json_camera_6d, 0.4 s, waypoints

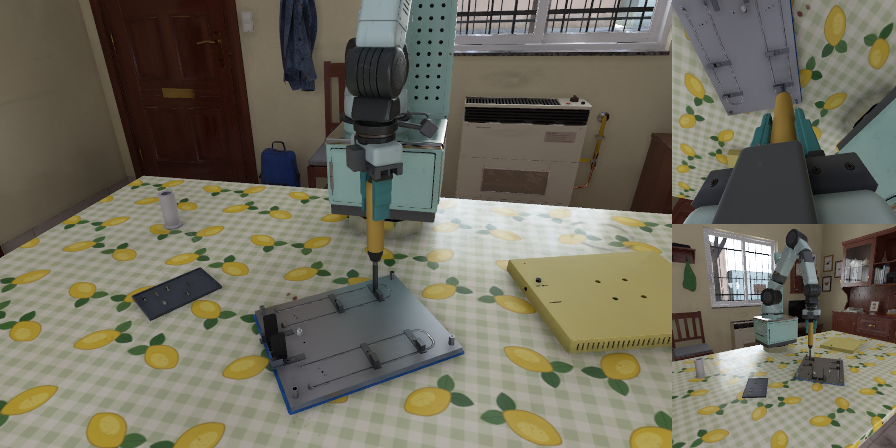R 68 -28 757, 4 88 47, -37 -42 83, 31. Camera 1282, -4 -88 -46
{"arm": {"position": [0.068, -0.028, 0.757], "rotation": [-0.927, 0.207, -0.314, -0.374, -0.419, 0.827], "gripper": 0.031}}

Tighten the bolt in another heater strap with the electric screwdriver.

{"arm": {"position": [0.068, -0.031, 0.756], "rotation": [-0.927, 0.208, -0.313, -0.374, -0.416, 0.829], "gripper": 0.000}}
